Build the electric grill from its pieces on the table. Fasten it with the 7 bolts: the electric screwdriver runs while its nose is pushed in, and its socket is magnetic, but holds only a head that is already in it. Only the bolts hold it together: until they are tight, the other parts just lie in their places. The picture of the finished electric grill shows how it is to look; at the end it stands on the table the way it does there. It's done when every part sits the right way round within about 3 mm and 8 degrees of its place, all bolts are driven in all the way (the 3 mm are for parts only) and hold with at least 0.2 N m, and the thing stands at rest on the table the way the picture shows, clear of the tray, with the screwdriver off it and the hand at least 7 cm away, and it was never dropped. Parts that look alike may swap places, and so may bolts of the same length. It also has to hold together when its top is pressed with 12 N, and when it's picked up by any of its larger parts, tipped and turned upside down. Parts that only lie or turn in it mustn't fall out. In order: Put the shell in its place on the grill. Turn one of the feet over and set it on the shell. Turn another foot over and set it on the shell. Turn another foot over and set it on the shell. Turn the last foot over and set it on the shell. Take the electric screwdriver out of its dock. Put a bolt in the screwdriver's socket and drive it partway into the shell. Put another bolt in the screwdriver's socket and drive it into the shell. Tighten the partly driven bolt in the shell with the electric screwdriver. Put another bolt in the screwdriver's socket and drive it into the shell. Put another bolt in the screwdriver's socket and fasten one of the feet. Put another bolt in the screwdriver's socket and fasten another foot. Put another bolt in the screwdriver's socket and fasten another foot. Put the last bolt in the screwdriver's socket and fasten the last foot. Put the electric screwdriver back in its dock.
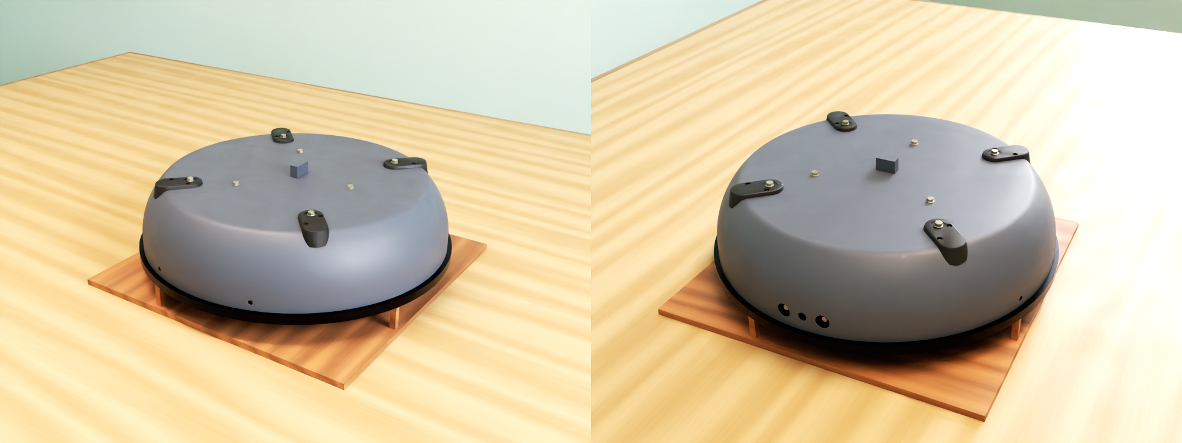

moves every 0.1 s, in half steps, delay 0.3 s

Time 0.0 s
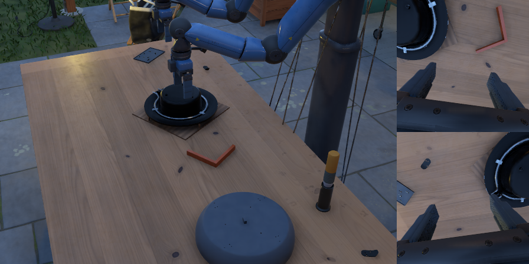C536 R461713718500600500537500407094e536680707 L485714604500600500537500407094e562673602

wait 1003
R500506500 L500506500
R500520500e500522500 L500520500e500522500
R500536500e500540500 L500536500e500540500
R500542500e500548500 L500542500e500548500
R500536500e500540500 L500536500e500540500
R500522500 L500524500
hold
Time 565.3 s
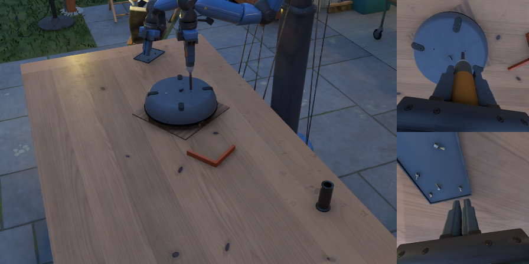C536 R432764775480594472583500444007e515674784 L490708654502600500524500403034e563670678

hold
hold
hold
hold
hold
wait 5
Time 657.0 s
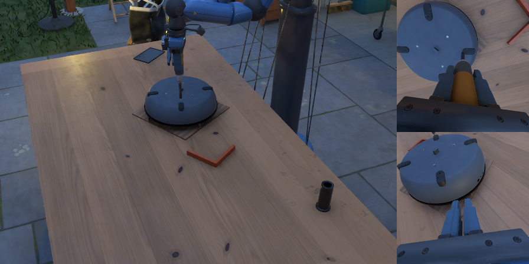C536 R467745715495556417400499506010e540678781 L480709639502600500490500400034e552663670

hold
hold
hold
hold
hold
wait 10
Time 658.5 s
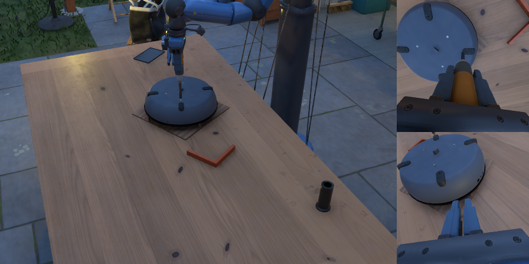C536 R467745715495556417400499506010e540678781 L480709638502600500490500400034e552663670

hold
hold
hold
hold
hold
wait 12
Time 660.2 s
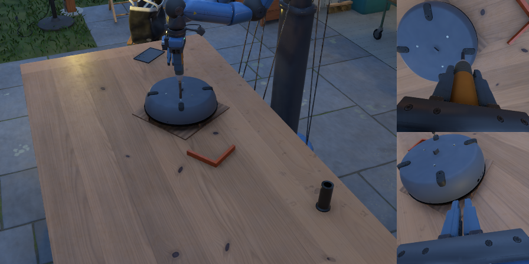C536 R467745715495556417400499506010e540678781 L480709638502600500490500400034e552663670

hold
hold
hold
hold
hold
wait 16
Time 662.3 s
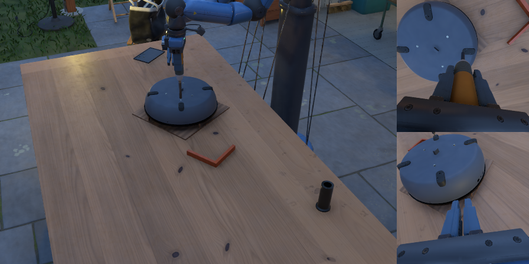C536 R467745715495556417400499506010e540678781 L480709638502600500490500400034e552663670

hold
hold
hold
hold
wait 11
L501498496
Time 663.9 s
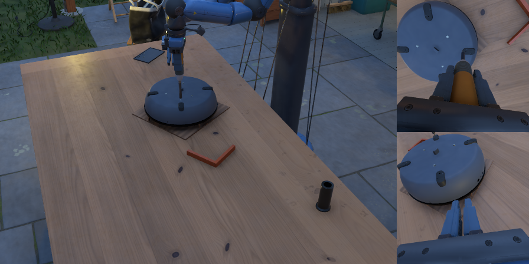C536 R467745715495556417400499506010e540678781 L480709638502600500490500400034e552663670

L503502486
L503506486
L501508493
L501506499
L503504500
L501502501
